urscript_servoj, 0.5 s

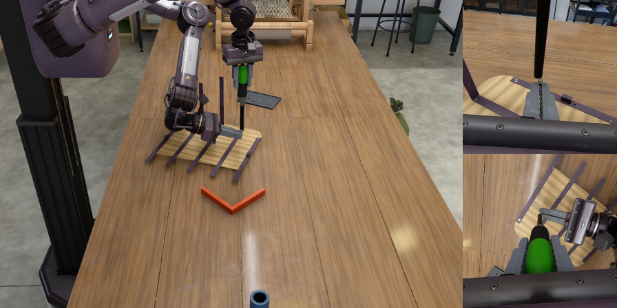R joints 117 3 -121 84 -63 29 62, 505 9 1001, 0 -1 -100, -95 -32 0, 30. L joints 68 2 -125 87 -56 -91 2, 495 3 822, 94 7 -33, 7 -100 -1, 2. Torso joints 751. Base. Camera 469 -1315 1655, 0 82 -57, 100 0 0
servoj([2.0420, 0.0460, -2.1119, 1.4620, -1.1078, 0.5147, 1.0826]) # right
rq_move(185) # right
servoj([1.1885, 0.0312, -2.1821, 1.5256, -0.9738, -1.5958, 0.0392]) # left
rq_move(251) # left
set_torso([0.751])
set_base([0.000, 0.000, 0.0000])

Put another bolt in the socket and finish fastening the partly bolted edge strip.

servoj([2.0377, 0.0550, -2.1177, 1.4646, -1.1039, 0.5084, 1.0762]) # right
rq_move(255) # right
rq_move(255) # left
set_base([0.000, 0.000, 0.0001])
